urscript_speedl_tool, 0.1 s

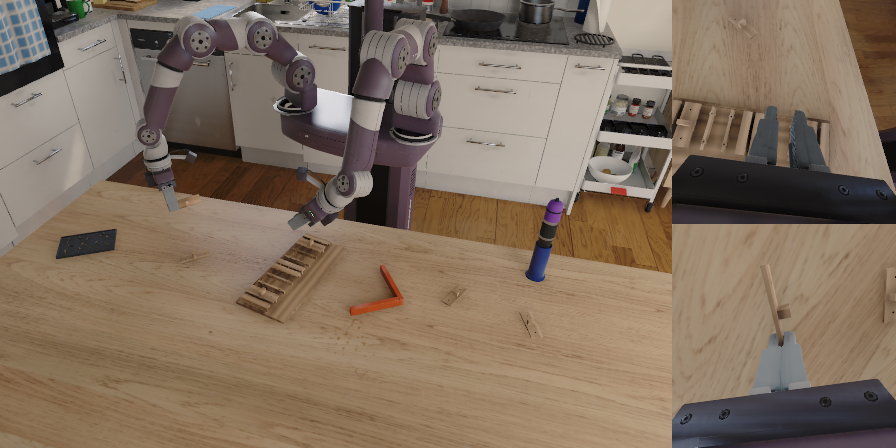R -466 808 1221, 12 99 -7, 42 -12 -90, 4. L -99 739 1046, -61 71 35, 50 0 87, 18. Base. Camera 876, 0 58 81, 100 0 0

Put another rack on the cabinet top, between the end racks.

speedl(in_tool([0.124, 0.217, 0.035, -0.36, 0.22, -0.40]), a=5) # right
rq_move(254) # right
speedl(in_tool([0.000, 0.000, 0.000, 0.00, 0.00, 0.00]), a=5) # left
rq_move(207) # left
set_base([0.000, 0.000, 0.00])
